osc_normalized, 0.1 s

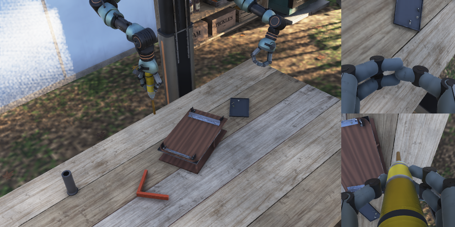R 393 -531 1058, -1 2 -100, -97 -24 1, 23, tips 0 -20 144, 12 22 147, -12 18 146. L 429 104 895, 1 -56 -83, -62 -66 43, 0, tips 0 5 128, 12 -3 129, -12 -4 130. Base. Camera 1560 -1253 2012, -64 44 -63, 62 78 -8

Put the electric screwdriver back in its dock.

[-0.026, -0.151, 0.008, 0.000, 0.003, -0.017, 0.87, 0.000, 0.000, 0.000, 0.000, 0.000, 0.000, 0.000, 0.000, 0.000, 0.000, 0.000, 0.000, 0.000, 0.000, 0.000, 1.00, 0.000, 0.000, 0.000, 0.000, 0.000, 0.000, 0.000, 0.000, 0.000, 0.000, 0.000, 0.000]
